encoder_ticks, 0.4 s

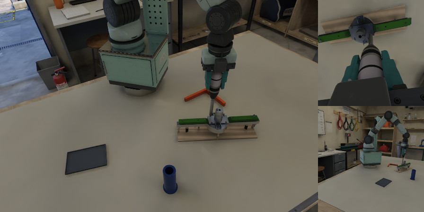R joints -57 32 8 107 -6 41 50, 209 386 227, 0 0 -100, 32 -95 0, 37. Camera 799 422 670, -68 -28 -68, -32 94 -7
1397,2414,2137,3266,1982,2518,2617,37

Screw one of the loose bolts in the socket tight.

1396,2416,2136,3266,1981,2517,2618,27
